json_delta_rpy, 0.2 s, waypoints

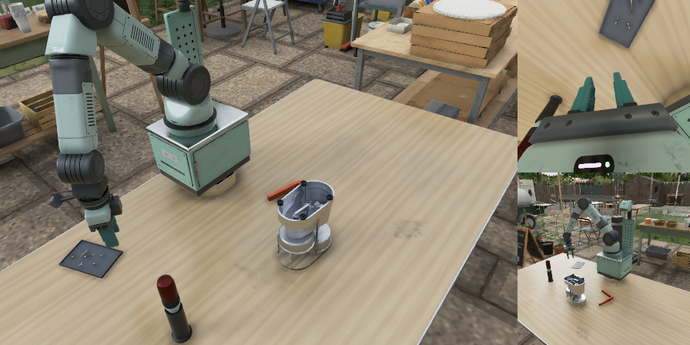R 130 -421 156, -4 3 -100, -83 56 5, 36. Camera 862 -647 848, -54 57 -62, 75 66 -5

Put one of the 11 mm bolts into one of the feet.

{"arm": {"position": {"x": -41.8, "y": -21.1, "z": -24.4}, "rotation": {"roll": -0.7, "pitch": -0.8, "yaw": -9.6}}}
